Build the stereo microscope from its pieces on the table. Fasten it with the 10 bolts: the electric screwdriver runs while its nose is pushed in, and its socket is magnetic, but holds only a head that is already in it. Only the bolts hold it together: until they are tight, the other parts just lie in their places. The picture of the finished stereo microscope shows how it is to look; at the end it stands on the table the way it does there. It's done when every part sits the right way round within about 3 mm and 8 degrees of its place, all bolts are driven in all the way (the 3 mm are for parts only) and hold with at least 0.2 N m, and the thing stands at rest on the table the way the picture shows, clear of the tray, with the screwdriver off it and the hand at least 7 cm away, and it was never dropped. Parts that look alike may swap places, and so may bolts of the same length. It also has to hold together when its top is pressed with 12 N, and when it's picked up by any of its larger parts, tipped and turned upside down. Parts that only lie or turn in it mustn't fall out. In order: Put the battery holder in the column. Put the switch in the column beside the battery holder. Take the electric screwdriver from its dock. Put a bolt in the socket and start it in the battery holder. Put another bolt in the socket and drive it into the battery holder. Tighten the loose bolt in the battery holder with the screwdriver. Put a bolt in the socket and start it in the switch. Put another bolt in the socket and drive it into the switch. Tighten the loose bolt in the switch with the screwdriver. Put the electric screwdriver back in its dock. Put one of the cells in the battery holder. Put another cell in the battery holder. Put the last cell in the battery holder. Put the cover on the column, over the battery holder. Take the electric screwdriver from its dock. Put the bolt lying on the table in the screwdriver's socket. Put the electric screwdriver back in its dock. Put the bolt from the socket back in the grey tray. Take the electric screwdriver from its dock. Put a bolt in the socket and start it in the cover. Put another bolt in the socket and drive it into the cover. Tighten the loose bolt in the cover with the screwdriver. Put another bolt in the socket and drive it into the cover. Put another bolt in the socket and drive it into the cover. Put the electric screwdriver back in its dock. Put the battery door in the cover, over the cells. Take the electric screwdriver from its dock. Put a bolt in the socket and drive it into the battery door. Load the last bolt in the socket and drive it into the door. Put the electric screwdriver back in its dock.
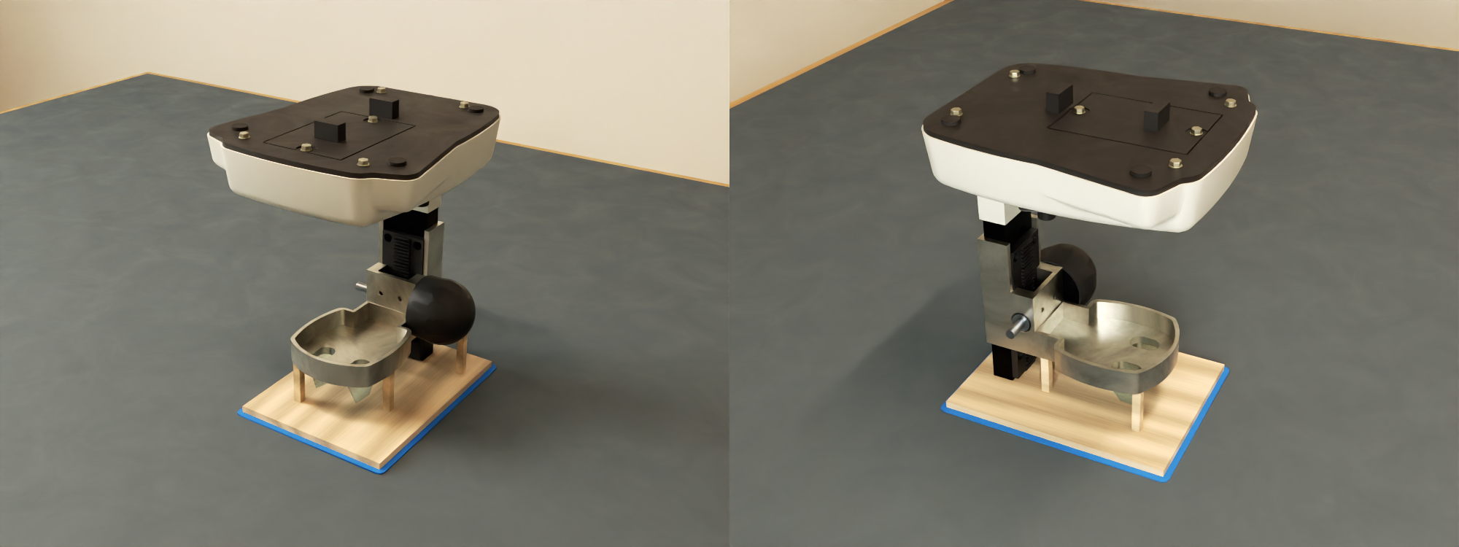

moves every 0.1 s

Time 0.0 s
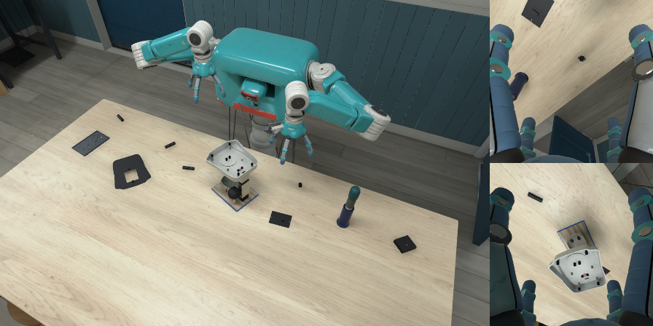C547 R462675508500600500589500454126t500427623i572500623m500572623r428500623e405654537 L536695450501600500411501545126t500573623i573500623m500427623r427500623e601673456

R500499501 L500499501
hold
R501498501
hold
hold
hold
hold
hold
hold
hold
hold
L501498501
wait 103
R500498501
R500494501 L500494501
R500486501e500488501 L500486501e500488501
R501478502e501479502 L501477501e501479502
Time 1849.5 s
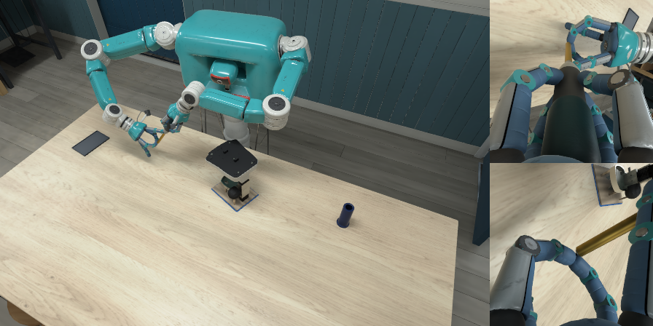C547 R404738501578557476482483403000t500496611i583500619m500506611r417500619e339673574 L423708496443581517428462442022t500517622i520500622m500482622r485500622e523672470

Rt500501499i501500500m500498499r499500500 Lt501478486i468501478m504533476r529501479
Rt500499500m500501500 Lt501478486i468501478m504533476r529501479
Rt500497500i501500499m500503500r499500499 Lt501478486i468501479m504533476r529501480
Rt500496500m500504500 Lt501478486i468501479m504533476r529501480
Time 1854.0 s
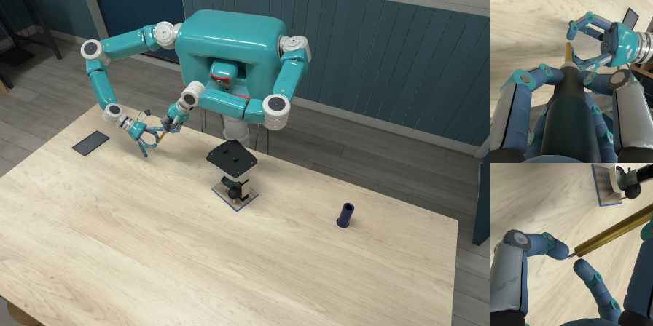C547 R404738501578557476482483403012t500487611i594500611m500513611r404500608e339673574 L423708496443580517428462442022t500517622i520500622m500482622r484500622e523672470

Ri503500497 Lt501478486i468501478m504533476r529501479
R500498501i502500498 L501496501t501478486i468501478m504533476r529501479
R497496502 L504492500t501478487i468501479m504533476r529501480
R492492504499499501500 L508488498499500500500t501478487i468501479m504533476r529501480
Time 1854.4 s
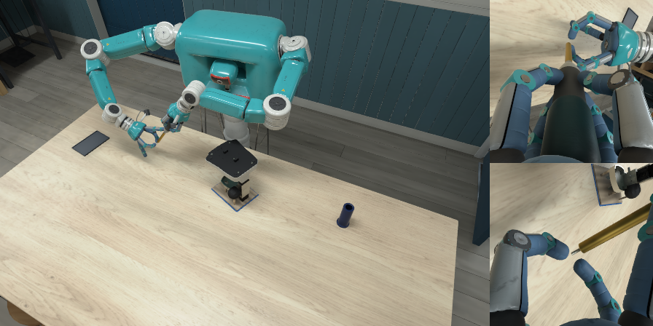C547 R403737501578557476482483403012t500487611i592500612m500513611r404500608e339673574 L424706496443580517428461442022t500517622i520500622m500482622r484500622e523672470

R488485507497497505500i502500498 L514482496498502499500t501478486i468501478m504533476r529501479
R485477510494493510500i502500498 L519476495496506497500t501478486i468501478m504533476r529501479
R485467513489485520500i502500498 L527471491490513495500t501478487i468501479m504533476r529501480
R486460516485477528500 L533468487485519492500t501478487i468501479m504533476r529501480
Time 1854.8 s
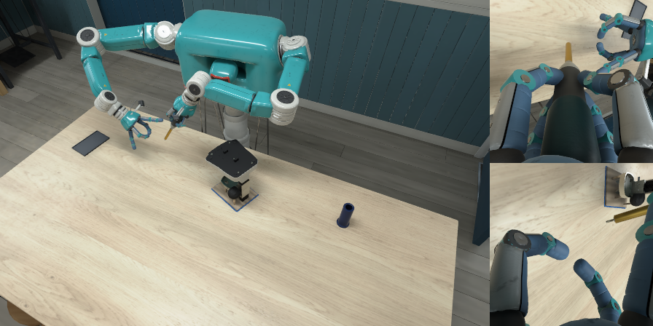C547 R396727506568571479504469405012t500487611i591500613m500513611r404500608e337662578 L433697492450585515419460457022t500517622i520500622m500482622r484500622e529665467

R487456517485472531500 L536467483484523490500t501478487i468501479m504533476r529501480
R487456517488470531500 L537468482485526489500t501478486i468501478m504533475r529501479
R486457517491468530500 L537468481486527489500t501478486i468501478m504533475r529501479
R487459517493466529500 L538468481487527489500i468501479m504533476r529501480
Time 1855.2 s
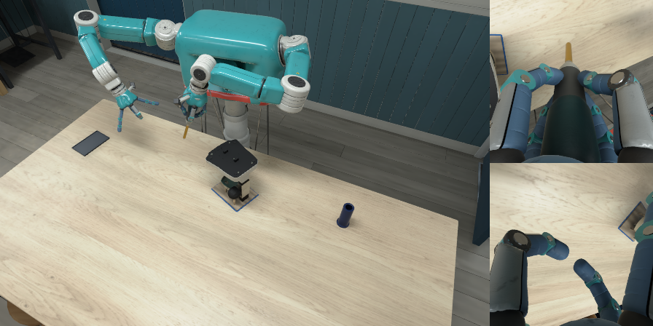C547 R389709513537592489559468426012t500487611i590500614m500513611r404500608e338646582 L450684484469595511405469499022t500517622i519500622m500482622r484500622e535651466

R487460517497464528500 L539468481489527488500t501478486i468501478m504533476r529501479
R486461516500465527500 L539470481490528488500t501478486i468501478m504533476r529501479
R488468513502471521500 L538477480491530487500t501478486i468501478m504533476r529501479
R492477510503478515500 L536485479493530486500t501478486i468501478m504533476r529501479e510483502
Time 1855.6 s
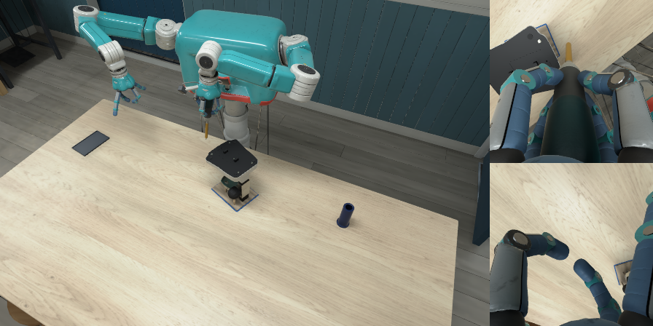C547 R383695519505600499593495463012t500487611i590500614m500513611r404500608e340640580 L467674476491599506410490543022t500517622i519500622m500482622r484500622e541641466

R496487506502488508500 L528497483495524488500t501478486i468501478m504533476r529501479e510484503
R499495502501496503500e501497498 L519507489497516492500t501478486i468501478m504533476r529501479e509488502
L510511495498508496500t501478486i468501478m504533476r529501479e506494501
L503508499499503499500t501478486i468501478m504533476r529501479
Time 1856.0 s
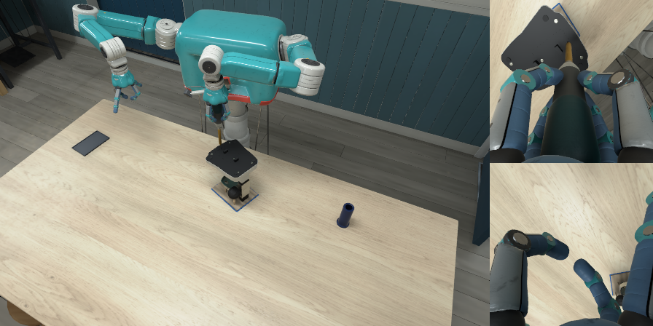C547 R382693520500600500595500470012t500487611i590500614m500513611r404500608e340638579 L474677471502600502420500561022t500517622i519500622m500482622r484500622e544636467

L500505501t501478486i468501478m504533476r529501479e501499500
Lt501478486i468501478m504533476r529501479
L500497501t501478486i468501478m504533476r529501479
Lt501478486i468501478m504533476r529501479
Lt501478486i468501478m504533476r529501479
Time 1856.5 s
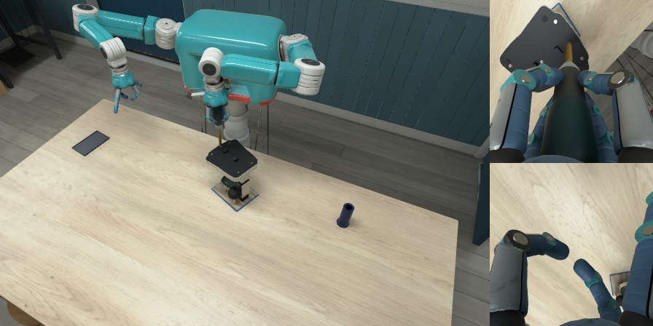C547 R382693520500600500595500470012t500487611i590500614m500513611r404500608e340638579 L474678471502600503421500561022t500517622i519500622m500482622r484500622e545636467

Lt501478486i468501478m504533476r529501479
Lt501478486i468501478m504533476r529501479
Lt501478486i468501478m504533476r529501479
Li468501479m504533476r529501480
Li468501479m504533476r530501480
Li468501479m504533476r530501480
Lt501478486i468501478m504533476r530501479
Lt501478486i468501479m504533476r530501479
Lt501478486i468501479m504533476r530501479
Lt501478486i468501479m504533476r530501479
Lt501478486i468501479m504533476r530501479
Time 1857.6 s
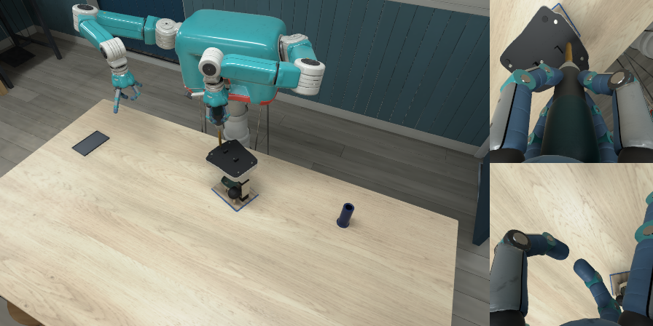C547 R382693520500600500595500470012t500487611i590500614m500513611r404500608e340638579 L474678471502600503421500561022t500517622i519500622m500482622r484500623e545636467

Lt501478486i468501479m504533476r530501479
Lt501478486i468501479m504533476r530501479
Lt501478486i468501479m504533476r530501479
L501499501t501478486i468501479m504533476r530501479
L501501500t501478486i468501479m504533476r530501479
L501502500500500499500t501478486i468501479m504533476r530501479
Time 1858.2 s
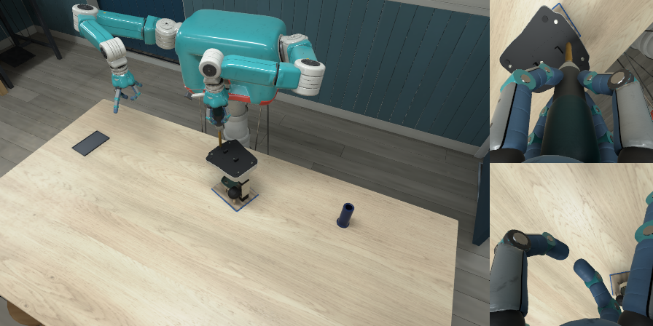C547 R382693520500600500595500470012t500487611i590500614m500513611r404500608e340638579 L474679471502600503421500561022t500517622i519500622m500482622r484500623e545636467

L501501501t501478486i468501479m504533476r530501479
L501500502t501478486i468501479m504533476r530501479
L501500501t501478486i468501479m504533476r530501479
L501500500t501478486i468501479m504533476r530501479
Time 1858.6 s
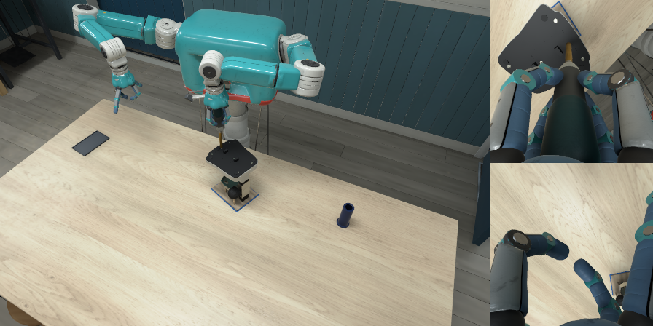C547 R382693520500600500595500470012t500487611i590500614m500513611r404500608e340638579 L474681471503600503421501561022t500517622i519500622m500482622r484500623e545637467

L501500500t501478486i468501479m504533476r530501479
L501501501t501478486i468501479m504533476r530501479
L501501501t501478486i468501479m504533476r530501479
L501500501t501478486i468501479m503533476r530501479
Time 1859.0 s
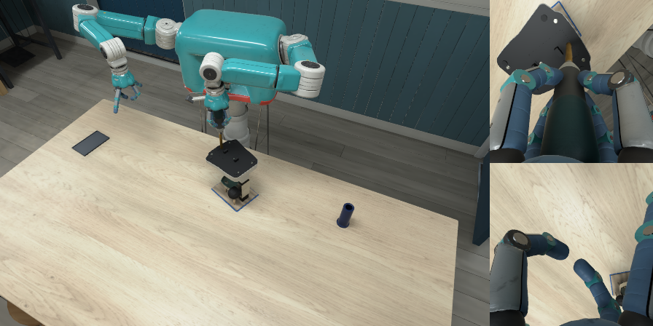C547 R382693520500600500595500470012t500487611i590500614m500513611r404500608e340638579 L474682471503600503421501561022t500517622i520500622m500482622r484500623e545638466

L500500501t501478486i468501479m503533476r530501479
L500500501t501478486i468501479m503533476r530501479
L500498501t501478486i468501479m503533476r530501479
Lt501478486i468501479m503533476r530501479
Lt501478486i468501479m503533476r530501479
L501498501t501478486i468501479m503533476r530501479
Lt501478486i468501479m503533476r530501479
Lt501478486i468501479m503533476r530501479
Lt501478487i468501479m503533476r530501479
Lt501478487i468501479m503533476r530501479
